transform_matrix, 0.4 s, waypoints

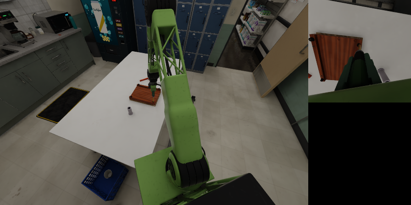R 747 -77 173, -1 0 -100, -96 27 1, 27. Base. Head -19 50. Camera 13 169 964, 61 -21 -77, -33 -94 0
matrix: -0.273 -0.962 -0.006 0.747 -0.962 0.273 0.003 -0.077 -0.001 0.007 -1.000 0.173; gripper: 0.027
base: 0.000 0.000 0.000
head: -0.335 0.872

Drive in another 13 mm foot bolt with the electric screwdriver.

matrix: -0.273 -0.962 -0.005 0.745 -0.962 0.273 0.001 -0.080 0.000 0.005 -1.000 0.187; gripper: 0.000
head: -0.333 0.872
